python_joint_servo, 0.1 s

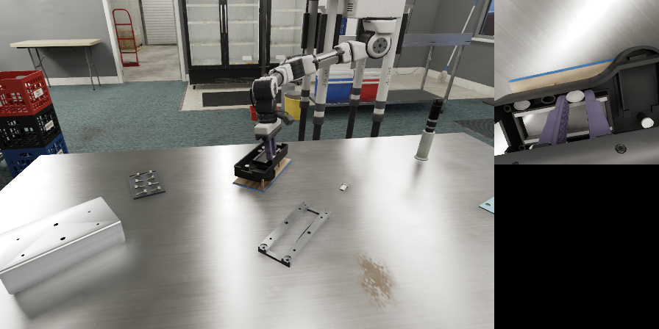R joints 92 74 -82 71 80 -92 102, 600 -490 67, 6 12 -99, 83 -56 -1, 22. Torso joints 655. Base. Camera 1502 -672 520, -88 10 -47, 11 99 -1
arm.servo_j([1.600, 1.298, -1.426, 1.238, 1.399, -1.604, 1.781])
arm.gripper.move(0.022)
torso.move(0.655)
base.move(0.000, 0.000, 0.000)

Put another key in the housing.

arm.gripper.move(0.037)
